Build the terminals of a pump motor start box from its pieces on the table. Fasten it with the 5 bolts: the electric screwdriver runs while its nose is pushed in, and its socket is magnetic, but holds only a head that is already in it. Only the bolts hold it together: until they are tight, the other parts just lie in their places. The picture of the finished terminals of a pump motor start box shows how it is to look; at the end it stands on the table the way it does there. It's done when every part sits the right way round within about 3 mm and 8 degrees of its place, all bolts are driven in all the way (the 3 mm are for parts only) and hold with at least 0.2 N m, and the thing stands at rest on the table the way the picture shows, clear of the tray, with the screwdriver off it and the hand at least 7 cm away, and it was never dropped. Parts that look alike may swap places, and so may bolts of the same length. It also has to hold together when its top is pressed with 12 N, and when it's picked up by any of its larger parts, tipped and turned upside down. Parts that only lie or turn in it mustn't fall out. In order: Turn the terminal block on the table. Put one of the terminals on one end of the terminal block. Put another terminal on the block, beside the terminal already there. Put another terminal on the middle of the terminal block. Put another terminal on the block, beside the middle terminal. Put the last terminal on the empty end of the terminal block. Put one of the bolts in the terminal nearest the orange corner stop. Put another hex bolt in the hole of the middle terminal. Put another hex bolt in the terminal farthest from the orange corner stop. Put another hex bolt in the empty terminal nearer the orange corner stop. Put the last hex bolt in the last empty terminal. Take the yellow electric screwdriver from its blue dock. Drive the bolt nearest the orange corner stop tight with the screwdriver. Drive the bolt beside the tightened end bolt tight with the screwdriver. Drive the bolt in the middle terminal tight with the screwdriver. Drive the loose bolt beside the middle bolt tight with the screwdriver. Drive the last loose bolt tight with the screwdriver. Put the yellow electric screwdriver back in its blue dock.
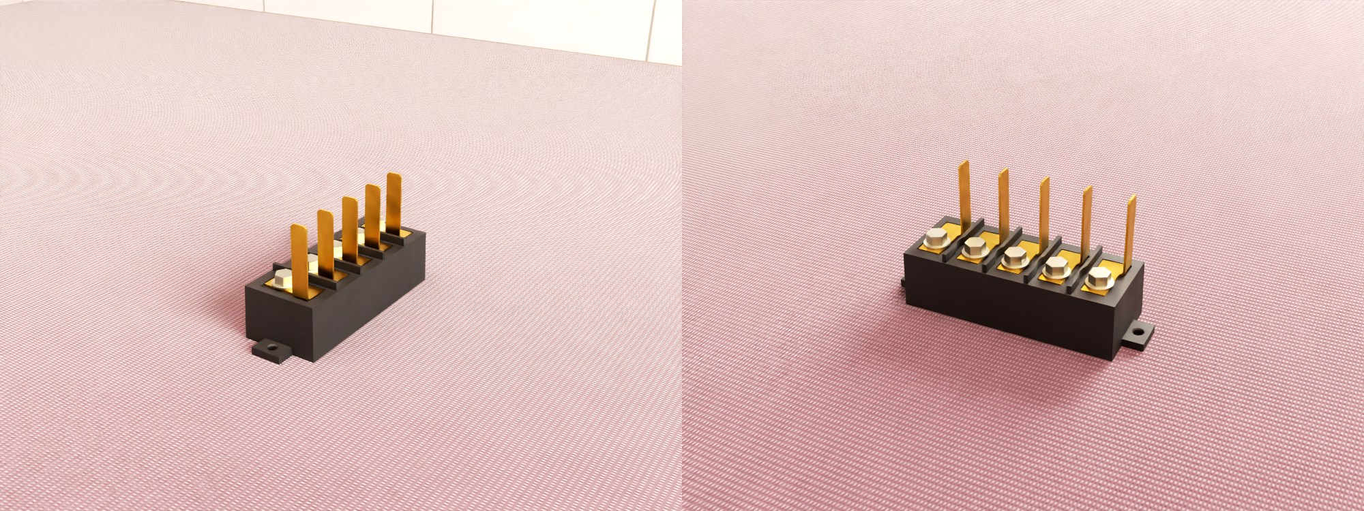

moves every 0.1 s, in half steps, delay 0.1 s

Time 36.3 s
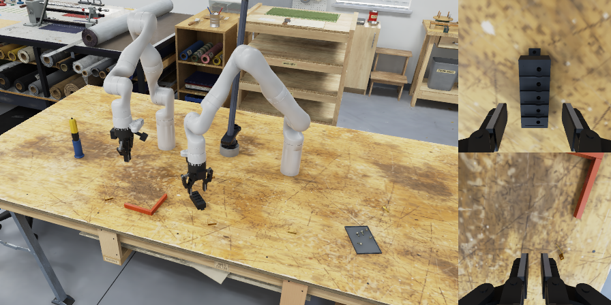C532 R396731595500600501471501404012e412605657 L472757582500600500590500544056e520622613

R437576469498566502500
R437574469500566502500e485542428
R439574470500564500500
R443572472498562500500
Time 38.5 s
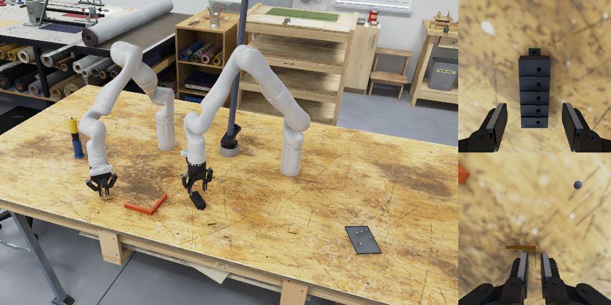C532 R373765584500600501409500458012e402627628 L472757582500600500590500544056e519622613

hold
hold
R500500500498500500487
hold
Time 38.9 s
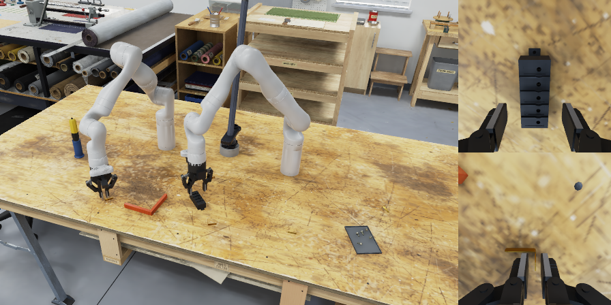C532 R373765584500600500409500458012e402627628 L472757582500600500590500544056e519622613

hold
hold
R500500500
hold
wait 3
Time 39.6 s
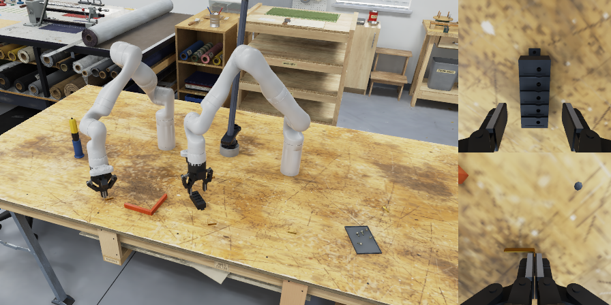C532 R373765584500600500409500458001e402627628 L472757582500600500590500544056e519622613

hold
L500500500500500500463
R500496500 L500498500500496500500
R500492500 L500498500500490502500
R502480500 L498494500502474504500
R506468501500502500500 L498490500503456506500
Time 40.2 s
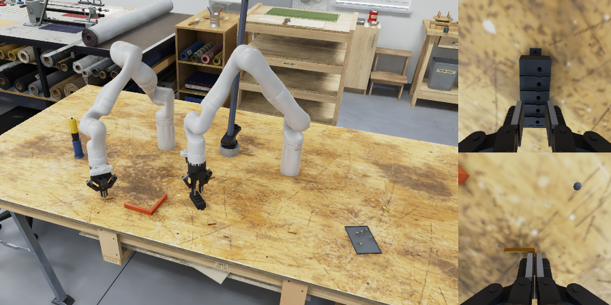C532 R373764584500600500409500458001e402626629 L472756582499600500587501549020e520622613

R522460502496506496500 L496486498505440509500e504490517
R540460504493514489500 L498486498507428509500
R562466504490522483500 L498484500509424507500
R578472504486528476500e502468542 L496484500509424507500
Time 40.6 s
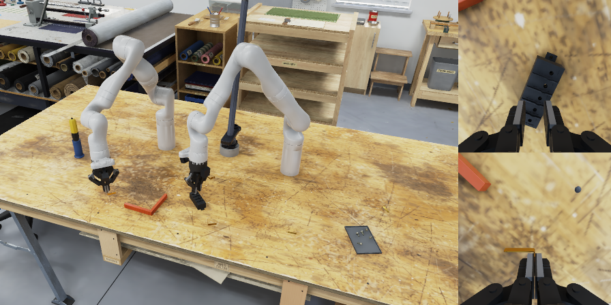C532 R379756584505600496407503464001e404619636 L472754582493600503556502583019e521619616

R590478505485530472500 L496484500511426507500
R592476505485532470500 L496486498511426507500
R594474506485532468500 L494482499513426507500
R598474506487532467500 L496484502516426506500
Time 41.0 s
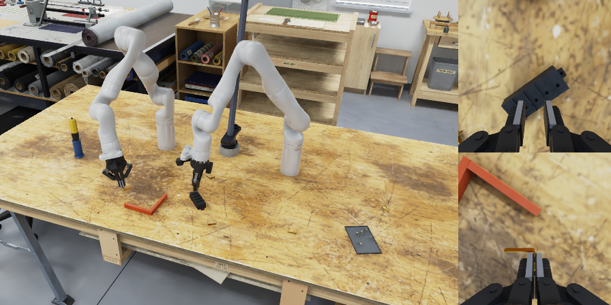C532 R398751585522596483403519485001e403613646 L471750581486599505503496600019e523617619

R598478508490530465500 L498486498516430506500
R592480509489528467500 L498486498516434506500e501496512
R586480509491526467500 L496486498516438504500
R578478506493522469500 L496488500516442504500
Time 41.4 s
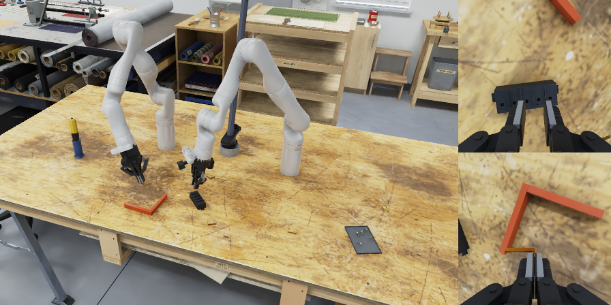C532 R418746587538587469409541503001e399610653 L470747581479597507454484587019e523616621

R572480503495520471500e462504518 L496490500516446504500e497498510
R564484503497518474500e450508517 L498488498516450504500
R556488506497514476500e444514512 L498490498514458501500
R548490505496512479500e441518510 L498492500512464501500
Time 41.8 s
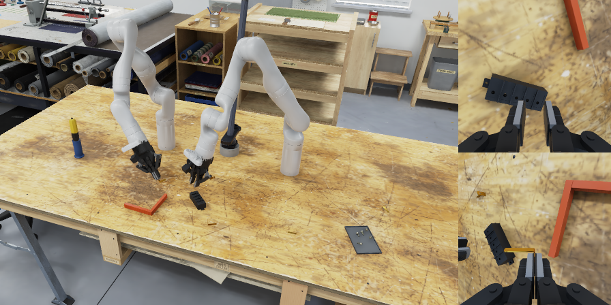C532 R433742588549578461420558514001e390611657 L470745581473596509425474561019e523616623

R546490503498512480500e441522506 L498494500512466501500
R546490503498512480500 L500492498514460501500
R542492504498510482500 L498490498520450502500
R538492504500508484500e487512487 L496486500524440502500
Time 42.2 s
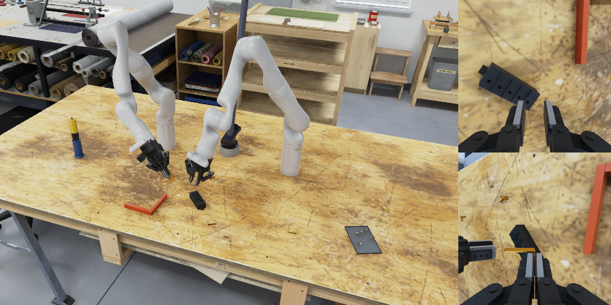C532 R443740588556569455430569520001e381615657 L469743581470595510411468534019e524616624

R524494502499506488500 L498486498526436501500
R514496501 L496486500526438501500
L498488500526438501500e497500506
R502500500500500498500 L496486500528440501500
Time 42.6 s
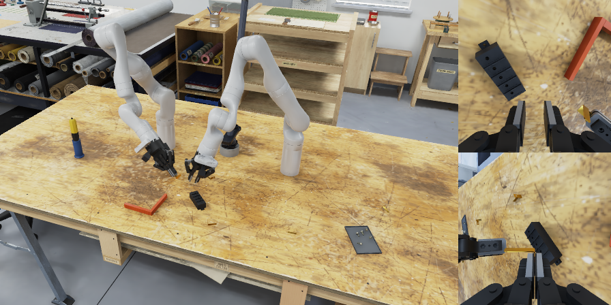C532 R447739589559565452436574522001e381616655 L468740581464592513407466484019e524615624

R500500500 L496486500530440499500
L496486498530440499500
L496486500530442499500
L498486498530444499500
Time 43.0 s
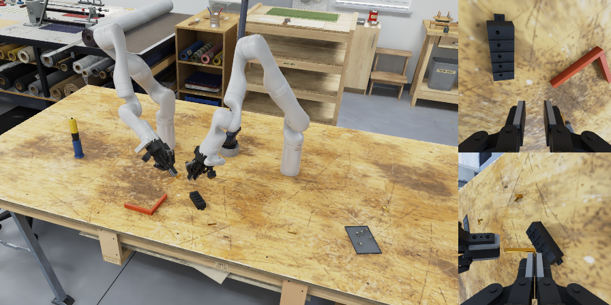C532 R447739589560565453437574522001e380617655 L468737581458589515425475439019e524615625

L498486498532444499500e496502500
L498488498532446499500
L496488500532446497500
L496488500534446498500
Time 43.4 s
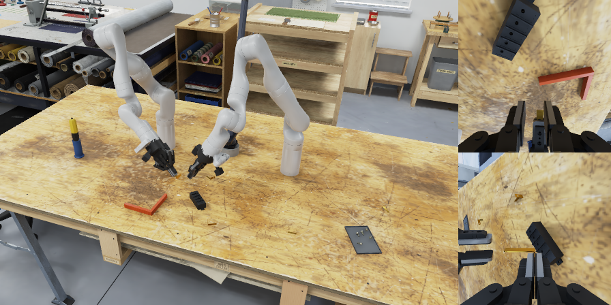C532 R447739589560565453437574522001e380617655 L467734580452586517457493410019e524615625

L496488498534448498500
L496488498534450498500
L498488498534450498500
L498488498536450498500e496504496
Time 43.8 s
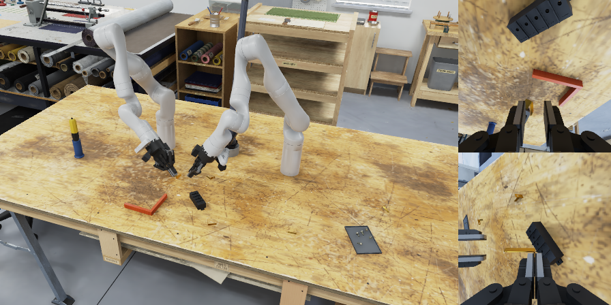C532 R447739589559565453437574522001e380617655 L466732580447583518494518402019e524615624

L498488498536452498500
L496488500538452498500
L496488498539452496500
L496488498539454496500
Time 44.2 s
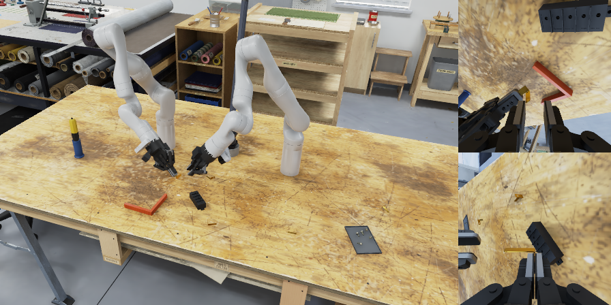C532 R447739589559565453437574522001e380617655 L466729579442579520530544415019e524616623

L494490499539454496500
L492494501539456496500
L486504503530466497500e484512496
L481514504520478498500
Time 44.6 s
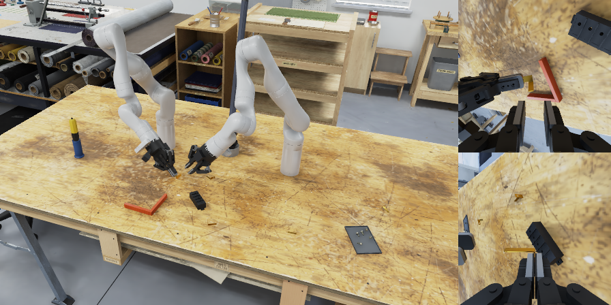C532 R447739589559565453437574522001e380617655 L464727579437575522555562444019e522617622

L479518508510490499500
L483518506
L487514507
hold
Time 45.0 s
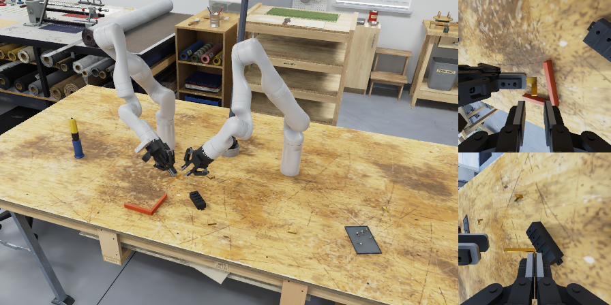C532 R447739589559565453437574522001e380617655 L460731581437574522559565452019e519619621

L498502502
hold
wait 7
L498502502
L496506502
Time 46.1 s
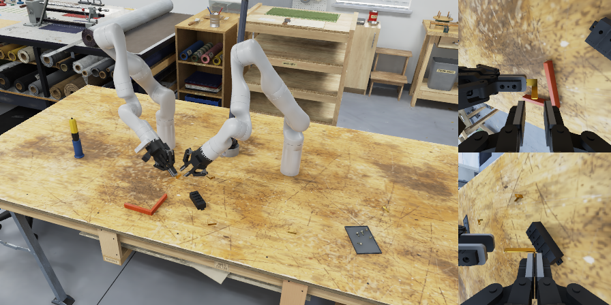C532 R447739589559565453437574522001e380617655 L460731581436574522559565452019e519620621

L489512505
L485516505502498500500
L483516506
L488514503
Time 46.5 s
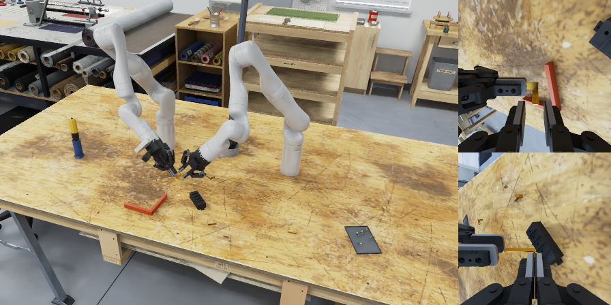C532 R447739589559565453437574522001e380617655 L457734582436574522560565453019e517622621

L492510501
L496506500
hold
hold
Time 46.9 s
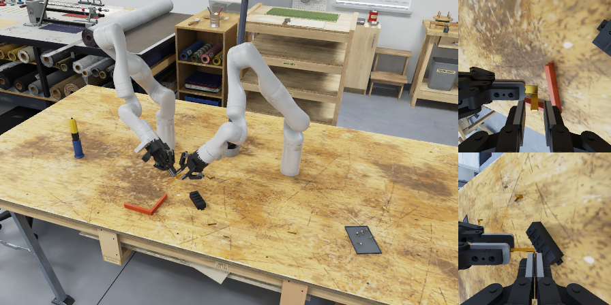C532 R447739589559565453437574522001e380617655 L456736582436574522559565453019e516623620

L502500500500500500481
hold
L500500500
hold
hold
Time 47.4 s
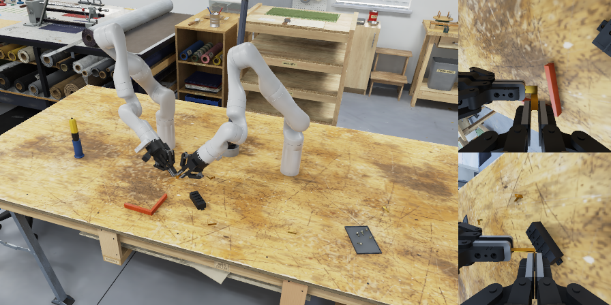C532 R447739589559565453436574522001e380616655 L456736582436574522559565453007e516622621

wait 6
R500500500500500500514
R500500500500500500507
hold
hold
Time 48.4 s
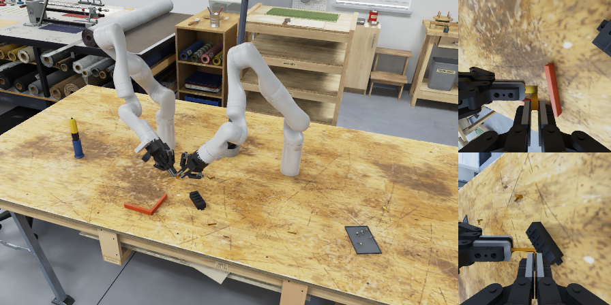C532 R447739589559565453437574522020e380616655 L456736582436574522559565453007e516623620

hold
hold
hold
R500498502
R498494504
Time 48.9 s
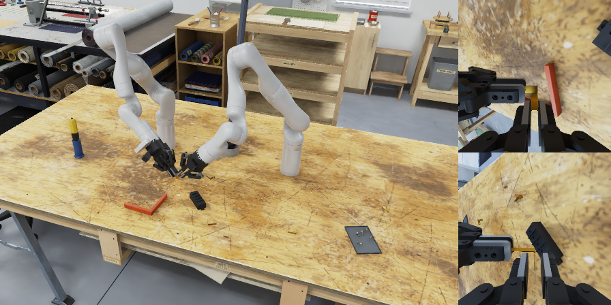C532 R447739589559565453437574522013e380616655 L456736582436574522559565453007e516623620

R489486509
R480478514 L500500500498502500500
R476472522498498504500 L502500502492510499500
R475470530495492510500 L504502504482518496500
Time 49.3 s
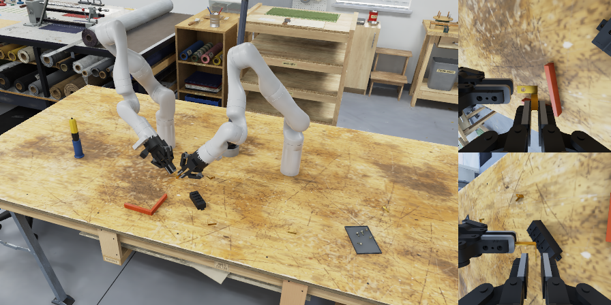C532 R444735592559565452436574521013e382612662 L456736582437574522558564450007e516622621

R478476536490482519500 L505504507470532495500
R486484541485472531500 L509508509461544492500
R495490544480460542500 L511508511455554489500e496494542
R501494544477452550500 L511508511453560489500
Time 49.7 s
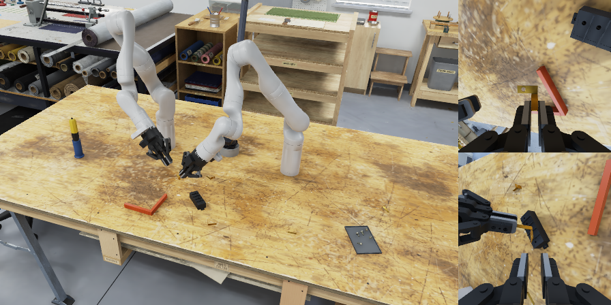C532 R441731600553572456419559500013e393604674 L458737584447583519541545420007e516621627

R505498545477446552500 L511510511455564487500
R505498547479442552500 L511510509457566486500
R501496544481442550500 L511508511461568484500e490502537
R501496544485442549500 L511508511463568484500
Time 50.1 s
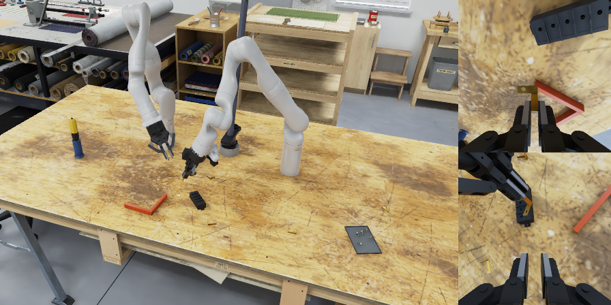C532 R441730610540583462413523457013e408598684 L460739586463592514498514401007e515620634

R502498542487442545500 L511510511469564485500
R502496540490444541500 L509510511473562485500
R502496540492446537500 L509510511478562484500
R502496540496444538500 L509508513480562482500e483512524
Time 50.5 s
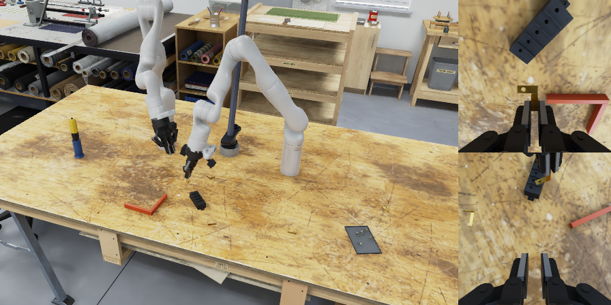C532 R442729619528591468436493424013e420596694 L463741588479597508453497412007e513621639

R502496542498442538500 L511508511482562482500
R502494542498438538500 L511512511484564480500
R501496544500434536500 L509516511488560481500
R501496544504432537500 L505522509491548485500
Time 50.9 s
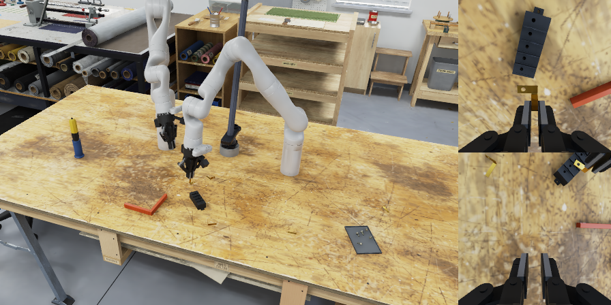C532 R442728628514596476480479404013e426596702 L465743591495600502418497443007e510624643

R503496547506430537500 L504528504495532489500
R503496547508430535500 L502538500499516494500
R501496546513430533500 L502540500498506498500
R500494540513436529500 L502536498
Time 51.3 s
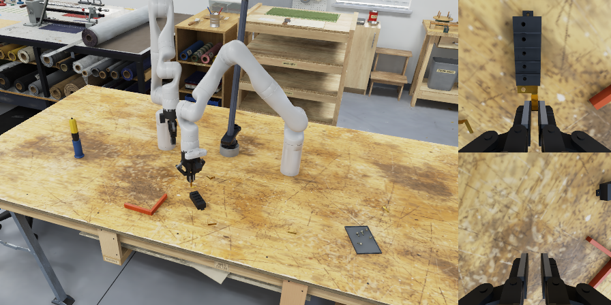C532 R443727638499599485535487407013e427596706 L465751591500600500410501456007e506628643

R500494534514446524500 L500528500
R502496524510462515500 L500516500
R503498514507478509500
R501500506 L500500500
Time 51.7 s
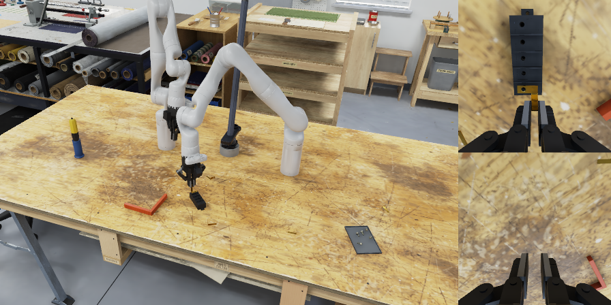C532 R443726643490599490562498422013e426596705 L465755591500600500410500456007e504629642

R500502502502498502500
hold
hold
hold
